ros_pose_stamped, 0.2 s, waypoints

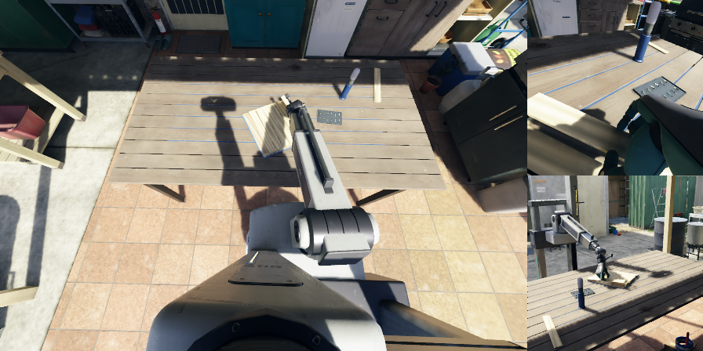R 731 11 37, 32 30 -90, 45 -88 -14, 12, tips 16 26 104, 17 73 105, 7 32 70, -8 28 65, -17 31 57. Base. Camera 10 173 884, 36 1 -93, 3 -100 0
pose: {position: {x: 0.7312, y: 0.0113, z: 0.0370}, orientation: {x: -0.951, y: -0.214, z: -0.192, w: 0.116}}
gripper: {position: 0.0120}
thumb: {thumb_x: 0.0163, thumb_y: 0.0256, thumb_z: 0.1040}
index: {index_x: 0.0174, index_y: 0.0729, index_z: 0.1054}
middle: {middle_x: 0.0068, middle_y: 0.0322, middle_z: 0.0695}
ring: {ring_x: -0.0080, ring_y: 0.0284, ring_z: 0.0645}
little: {little_x: -0.0169, little_y: 0.0309, little_z: 0.0566}
base: {forward: 0.0000, left: 0.0000, turn_left: 0.000}

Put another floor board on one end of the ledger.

pose: {position: {x: 0.7336, y: 0.0193, z: 0.0301}, orientation: {x: -0.951, y: -0.212, z: -0.192, w: 0.118}}
gripper: {position: 0.0003}
thumb: {thumb_x: 0.0167, thumb_y: 0.0335, thumb_z: 0.1010}
index: {index_x: 0.0188, index_y: 0.0630, index_z: 0.1014}
middle: {middle_x: 0.0068, middle_y: 0.0325, middle_z: 0.0699}
ring: {ring_x: -0.0082, ring_y: 0.0285, ring_z: 0.0628}
little: {little_x: -0.0164, little_y: 0.0309, little_z: 0.0574}
base: {forward: -0.0001, left: 0.0002, turn_left: 0.000}
